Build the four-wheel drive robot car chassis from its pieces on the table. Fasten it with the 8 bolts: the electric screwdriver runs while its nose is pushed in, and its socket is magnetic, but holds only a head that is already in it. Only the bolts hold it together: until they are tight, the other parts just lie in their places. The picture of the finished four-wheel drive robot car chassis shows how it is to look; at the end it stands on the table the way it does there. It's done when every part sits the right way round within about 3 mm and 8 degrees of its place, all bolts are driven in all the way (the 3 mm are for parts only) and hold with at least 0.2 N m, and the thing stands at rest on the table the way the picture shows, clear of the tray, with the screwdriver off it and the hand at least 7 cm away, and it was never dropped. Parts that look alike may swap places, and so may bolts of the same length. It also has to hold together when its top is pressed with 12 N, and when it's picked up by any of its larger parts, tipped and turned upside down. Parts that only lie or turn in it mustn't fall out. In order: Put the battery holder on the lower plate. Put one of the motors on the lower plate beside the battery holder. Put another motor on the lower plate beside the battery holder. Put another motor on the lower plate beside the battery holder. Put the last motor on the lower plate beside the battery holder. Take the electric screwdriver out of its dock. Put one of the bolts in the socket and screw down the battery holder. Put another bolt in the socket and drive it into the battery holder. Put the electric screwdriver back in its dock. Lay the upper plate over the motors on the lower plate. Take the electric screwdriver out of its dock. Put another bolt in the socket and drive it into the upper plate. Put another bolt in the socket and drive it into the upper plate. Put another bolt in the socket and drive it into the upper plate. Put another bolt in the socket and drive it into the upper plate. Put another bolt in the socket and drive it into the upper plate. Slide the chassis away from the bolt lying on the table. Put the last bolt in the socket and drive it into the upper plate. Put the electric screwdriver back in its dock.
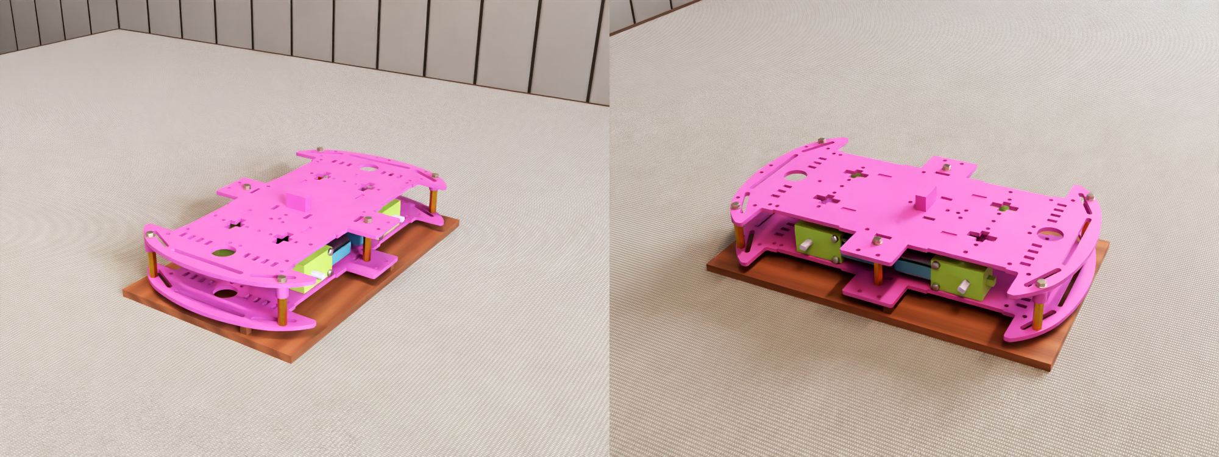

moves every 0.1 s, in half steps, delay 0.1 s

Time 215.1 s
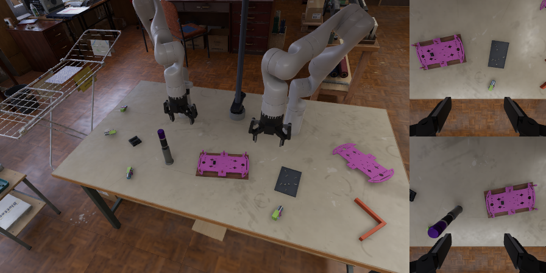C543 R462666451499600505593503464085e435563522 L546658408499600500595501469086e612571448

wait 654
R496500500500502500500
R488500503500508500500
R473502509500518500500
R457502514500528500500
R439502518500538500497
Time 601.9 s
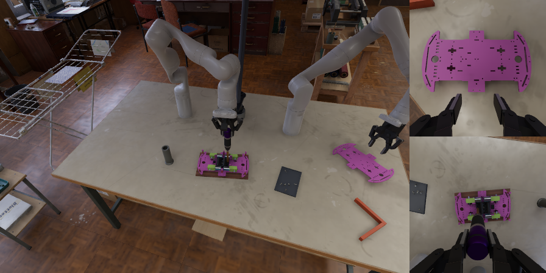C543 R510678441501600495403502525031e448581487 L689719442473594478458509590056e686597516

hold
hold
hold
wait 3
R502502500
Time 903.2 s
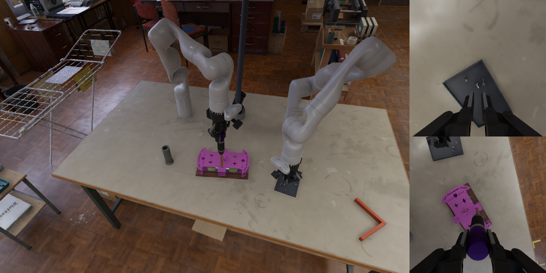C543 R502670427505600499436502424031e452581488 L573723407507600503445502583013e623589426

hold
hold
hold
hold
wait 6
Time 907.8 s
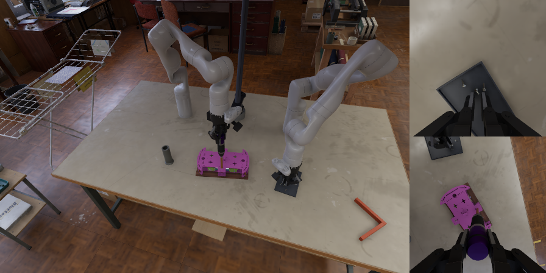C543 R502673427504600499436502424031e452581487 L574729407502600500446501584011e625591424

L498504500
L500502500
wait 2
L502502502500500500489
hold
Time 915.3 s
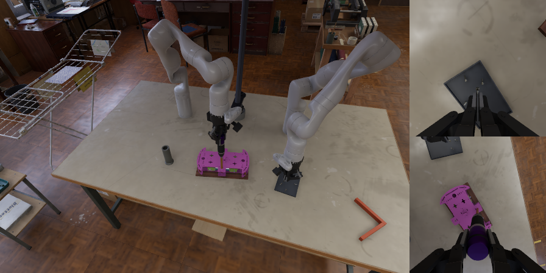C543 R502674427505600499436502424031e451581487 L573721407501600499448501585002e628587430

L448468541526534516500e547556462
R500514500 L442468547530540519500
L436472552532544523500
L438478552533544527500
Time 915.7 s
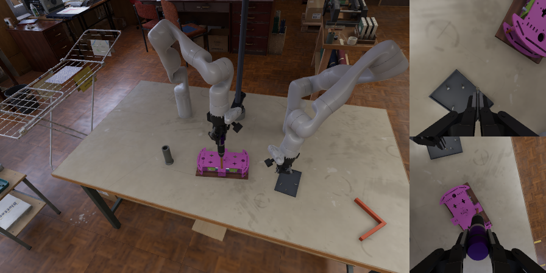C543 R502674427504600499436502424031e451581487 L563713415492599515469483594002e636595425

L440484552531542529500
R498512498 L442488549529540531500e515598442
L446490549529538533500
L452494545527536536500
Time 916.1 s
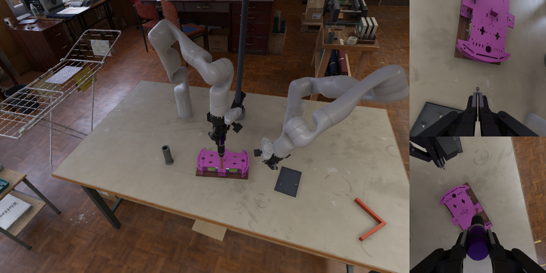C543 R502674427504600499436502424031e451582487 L550709426481590539504461592002e639611414

L452496543526532540500
L455496540526530542500
R500512500 L461496536524530542500
L465496531522528544500
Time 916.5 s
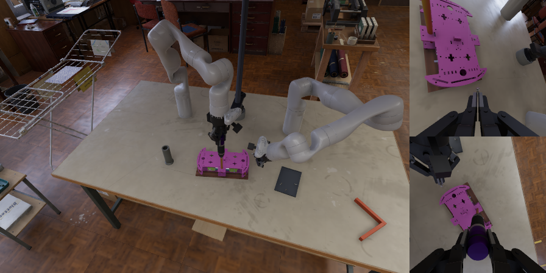C543 R502675427505600499436502424031e451582486 L540707436471574560537451579002e641633405

L469494529520524546500e504626482
L474490522520520546500
L479488516518518549500
L485488513519518551500
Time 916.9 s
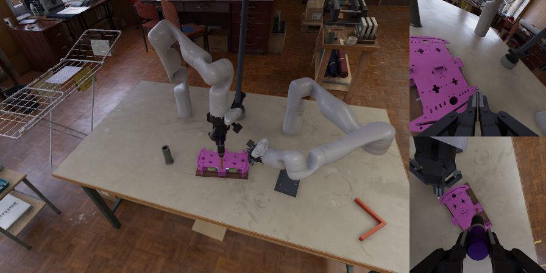C543 R502675427504600499436502424031e451582487 L534705441462553576566458562002e642658401

L489488509517514551500
R500512500 L491486507517512551500
L492486505516510549500e488608519
L494488505514510543500
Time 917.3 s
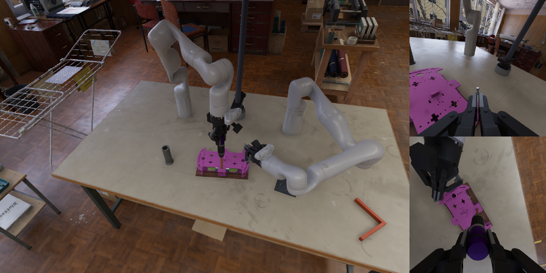C543 R502675427504600499436502424031e451582487 L532701444456528585584480550002e642682403

R500512500 L496492502511508531500
L498494502506504520500
L500498500503502510500
hold
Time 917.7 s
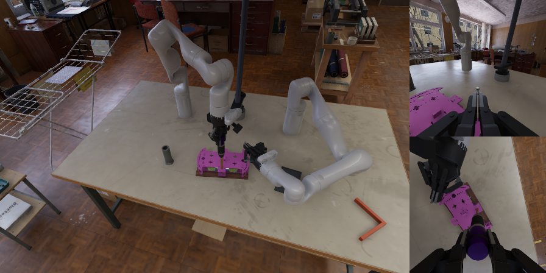C543 R502675427504600499436502424031e452582486 L532699444456510589589497545002e639696405

hold
R500512500
hold
hold
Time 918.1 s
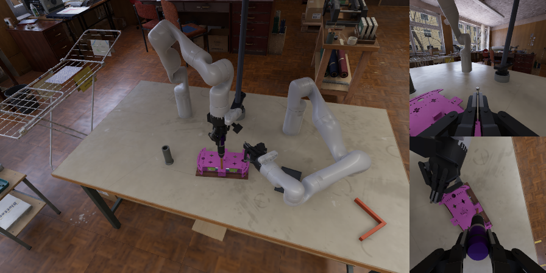C543 R502675427504600499436502424031e452582486 L532699444456509589590498544002e639697406

hold
hold
R498512500
R498510500
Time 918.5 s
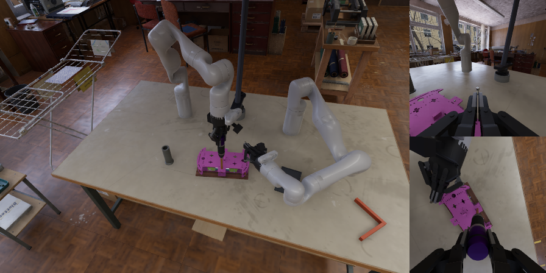C543 R502675427504600499436502423031e452582486 L532699444456509589590498544002e639697406

R498506500
R500504500
R500502500500494500500
R500502500500492500500
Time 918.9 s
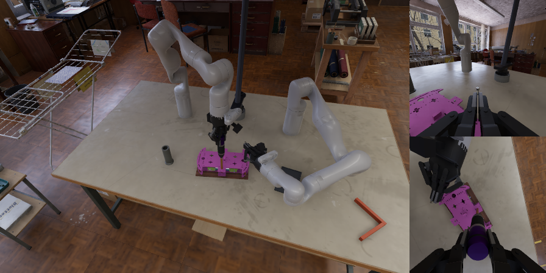C543 R502675427505600499436502424031e451582487 L532699444456509589590498544002e639697406

R500502500500494500500
R498500500
R500498500
R500494500
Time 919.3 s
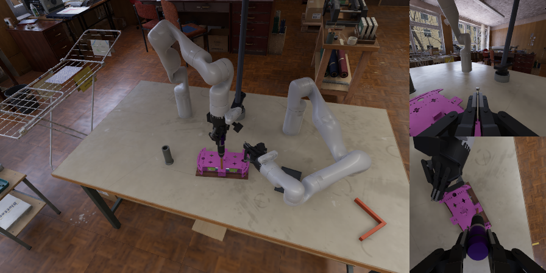C543 R502675427505600499439502421031e451582486 L532699444456509589590498544002e639697406

R500490500
R500486500
hold
hold
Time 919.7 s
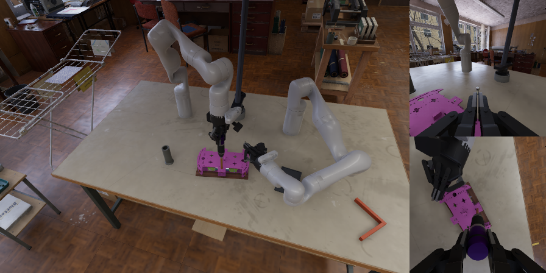C543 R502673427505600499439502421031e451581487 L532699444456509589590498544002e639697406

hold
hold
hold
hold
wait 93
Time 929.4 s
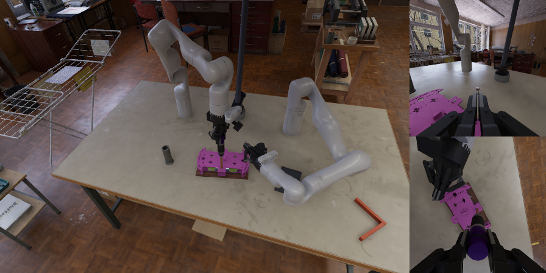C543 R502673427504600499439502421031e451581487 L532699444456509589590498544002e639697406

hold
R500496500
R500488500
R500476500
R500462500
R502450500e500496504
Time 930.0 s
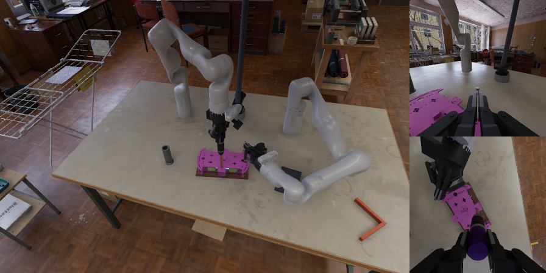C543 R502670427505600499439502421031e451581487 L532699444456509589590498544002e639697406

R506438503
R513430509
R528420518
R539412527
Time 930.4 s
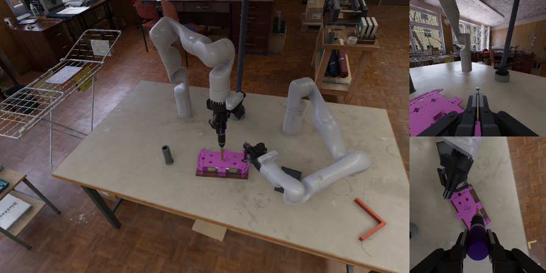C543 R504657428505600499439502421031e453580489 L532699444456509589590498544002e639697406

R552420537
R562436547
R575464553
R582488557
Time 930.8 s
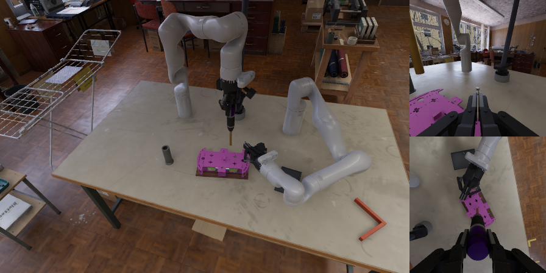C543 R515642436505600499439502421031e461578492 L532699444456509589590498544002e639697406

R575506551
R560510543
R535514527
R515520513
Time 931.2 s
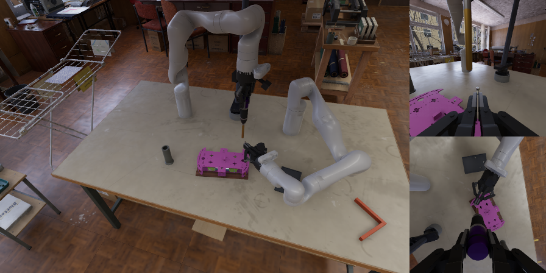C543 R530643446504600499439501421031e470577495 L532699444456509589590498544002e639697406

R504516502
hold
hold
hold
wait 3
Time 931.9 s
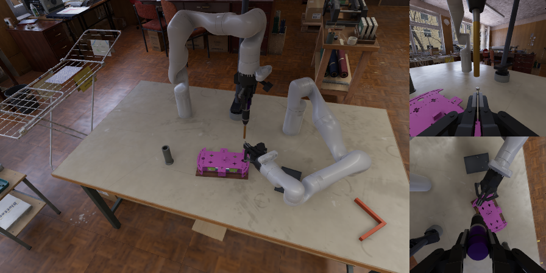C543 R531645447504600499439502421031e470577495 L532699444456509589590498544002e639697406

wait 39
R502504498
R505514493
R507520491
R506516495
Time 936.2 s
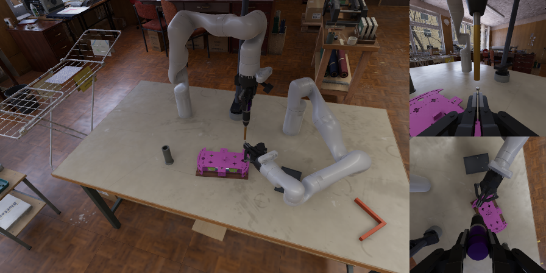C543 R532647446504600499439502421031e470578495 L532699444456509589590498544002e639697406

R502510500
R500510500
R498508498500508500500
R498502498500524500500
